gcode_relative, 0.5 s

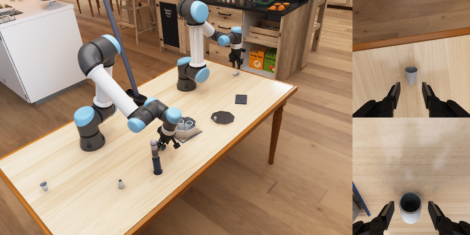R 438 -197 41, -41 0 -91, 0 -100 0, 67. L 253 786 83, 2 2 -100, 99 -14 2, 44. Camera 1403 -985 1093, -59 56 -58, 72 69 -8

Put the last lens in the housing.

T1 G91 G1 X9.1 Y0.0 Z1.6 A0.3 B20.2 C0.6 S67.2
